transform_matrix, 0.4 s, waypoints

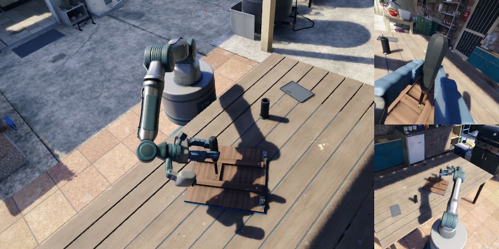R 606 -389 962, 61 74 -29, 77 -64 0, 29. Base. Camera 1053 -800 1770, -57 40 -72, 69 71 -15
matrix: 0.187 0.771 0.609 0.606 0.227 -0.637 0.737 -0.389 0.956 0.000 -0.294 0.962; gripper: 0.029
base: 0.000 0.000 0.000

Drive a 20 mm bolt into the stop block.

matrix: 0.188 0.771 0.608 0.604 0.226 -0.636 0.738 -0.390 0.956 -0.001 -0.293 0.958; gripper: 0.000
